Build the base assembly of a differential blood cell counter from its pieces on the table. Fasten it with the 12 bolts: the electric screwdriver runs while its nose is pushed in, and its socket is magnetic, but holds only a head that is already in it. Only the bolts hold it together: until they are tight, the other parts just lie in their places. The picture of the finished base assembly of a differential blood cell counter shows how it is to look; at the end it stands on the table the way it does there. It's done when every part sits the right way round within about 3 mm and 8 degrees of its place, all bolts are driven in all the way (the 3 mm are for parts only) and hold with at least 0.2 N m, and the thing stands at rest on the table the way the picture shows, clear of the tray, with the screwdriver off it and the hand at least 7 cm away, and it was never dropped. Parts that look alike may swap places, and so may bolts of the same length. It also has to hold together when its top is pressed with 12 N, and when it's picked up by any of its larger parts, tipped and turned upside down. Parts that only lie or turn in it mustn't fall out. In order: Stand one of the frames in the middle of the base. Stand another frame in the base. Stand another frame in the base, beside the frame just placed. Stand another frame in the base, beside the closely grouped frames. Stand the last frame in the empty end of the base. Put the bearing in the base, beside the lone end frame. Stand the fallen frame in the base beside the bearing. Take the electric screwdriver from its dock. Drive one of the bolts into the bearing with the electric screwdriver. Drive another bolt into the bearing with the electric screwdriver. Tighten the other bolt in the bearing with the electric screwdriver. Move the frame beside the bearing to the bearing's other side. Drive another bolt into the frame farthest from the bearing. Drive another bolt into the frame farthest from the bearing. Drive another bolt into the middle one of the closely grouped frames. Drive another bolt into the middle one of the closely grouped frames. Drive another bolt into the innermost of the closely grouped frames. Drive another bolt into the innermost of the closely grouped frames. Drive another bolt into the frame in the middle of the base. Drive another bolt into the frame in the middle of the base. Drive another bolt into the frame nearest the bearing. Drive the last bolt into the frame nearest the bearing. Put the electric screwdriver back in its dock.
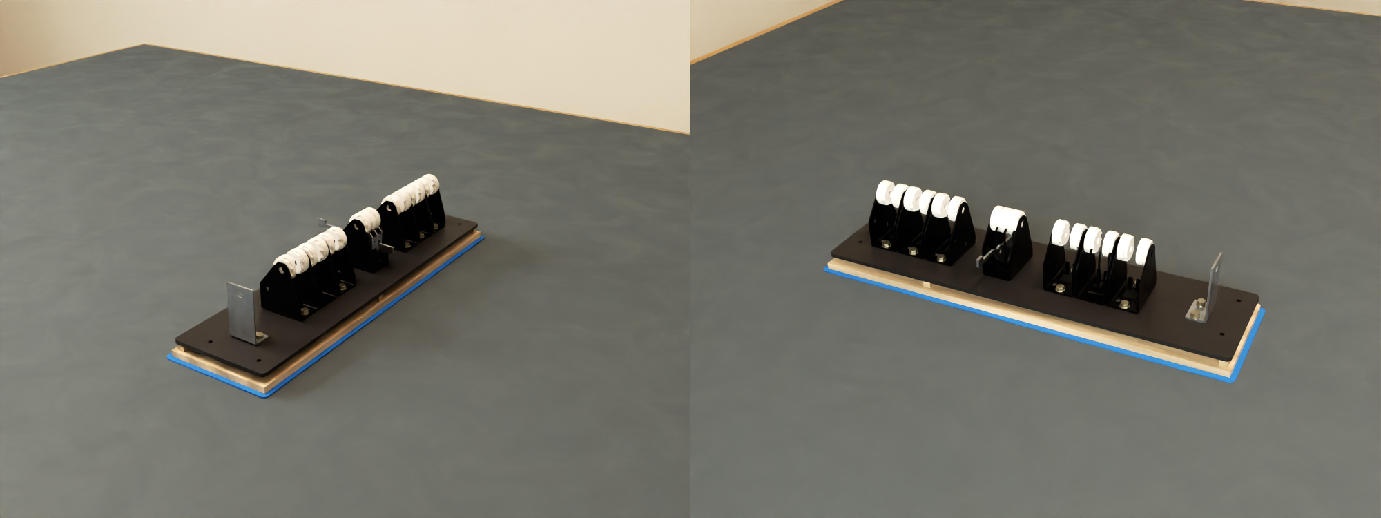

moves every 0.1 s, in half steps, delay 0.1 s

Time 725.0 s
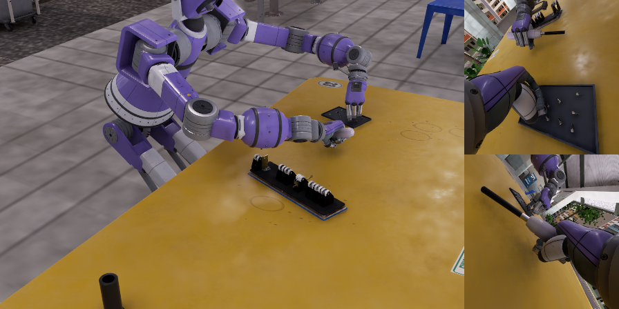C528 R579719666553584511549459577000t535564602i520538567m506537567r491535560e472674629 L595721722501600500523500597000t518459605i519446607m507455563r490457556e553672799

L434490462497526490500
L419496456497530488500
L414500453497532488500
L412500454494532487500
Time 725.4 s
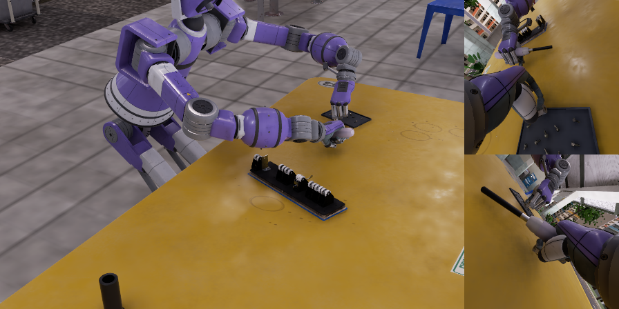C528 R579719666553584511549459577000t535564602i520538567m506537567r491535560e472674630 L580719714509600497542499591000t518459605i519446607m507455563r490457556e553672800

L412500454492534488500
Ri501509490 L412500452493534490500
L414500453491534490500e505510480
L417498455491532490500
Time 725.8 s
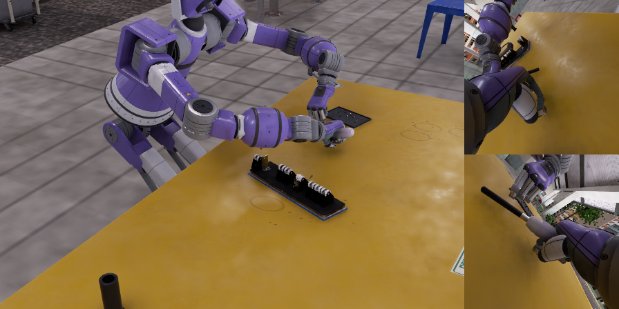C528 R579719666553584511549459577000t535564602i520538567m506537567r491535560e472674630 L560719703516598487564499576000t518459605i519446607m507455563r490457556e553675797

L417496456489530491500
L424498459490528493500
L434504464490526494500
L459512478493518496500
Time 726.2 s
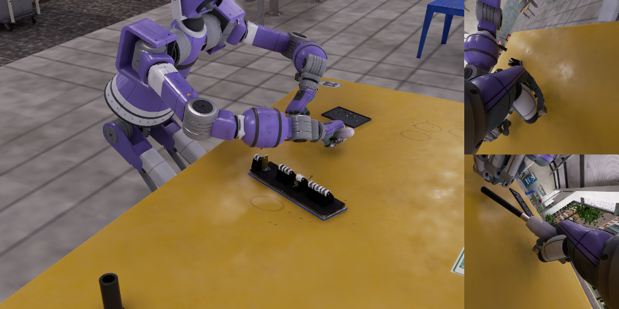C528 R579719666553584511549459577000t535564602i520538567m506537567r491535560e472674629 L547719695518596479577500564000t518459605i519446607m507455563r490457556e553678791

L476516488
Rm500509492 L493510496
Ri502509490
Lt501497498
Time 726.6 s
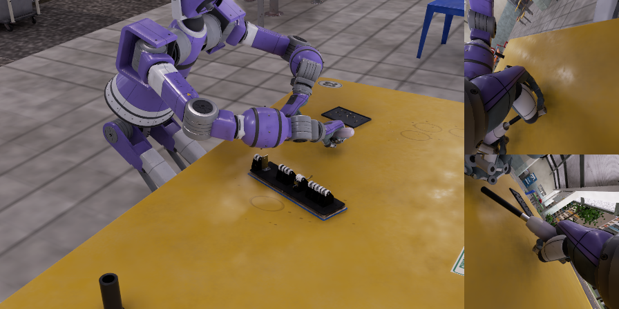C528 R579719666553584511549459577000t535564602i520538567m506537567r491535560e472674629 L544721693518595476579500561000t518459605i519446607m507455563r490457556e553680790

hold
Rr499509492
Lt501496498i501504498
hold
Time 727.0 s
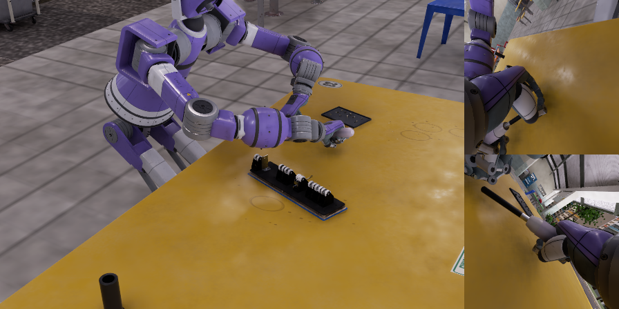C528 R579719666553584511549459577000t535564602i521538567m506537567r491535560e472674629 L544721693518595476579500561000t518459605i519446607m507455563r490457556e553680790

Ri501509491 L500502500
L500508500500502500500
L500514500
Ri500509490 L501514502
